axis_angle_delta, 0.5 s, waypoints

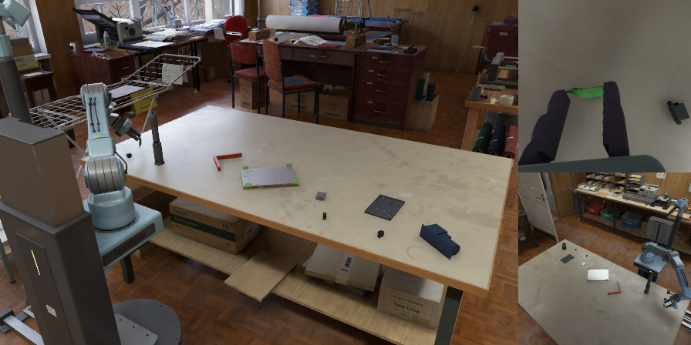R 551 405 827, 41 -59 -70, -82 -57 0, 35. Base. Camera -699 -1091 1543, 76 48 -44, 53 -85 -2

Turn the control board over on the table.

position: -2.6 2.7 -0.7; rotation: -0.83 -0.56 0.00 25.0; gripper: 3.1
